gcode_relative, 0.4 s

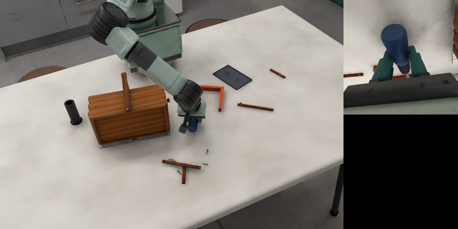R 448 13 34, -36 23 -90, -55 -84 0, 34. Camera 1240 -337 920, -67 22 -70, 39 92 -8

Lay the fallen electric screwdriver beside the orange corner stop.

G91 G1 X0.0 Y0.0 Z-1.8 A0.0 B0.0 C0.0 S0.0
